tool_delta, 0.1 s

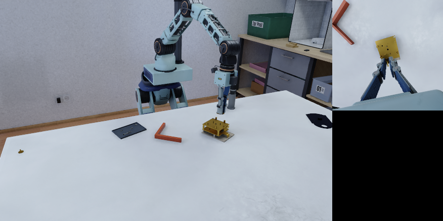R 253 524 1113, -6 100 -7, 70 9 71, 12. Base. Camera 663, 0 43 90, 100 1 0

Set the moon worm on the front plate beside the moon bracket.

R500504518500500500488 B500500500
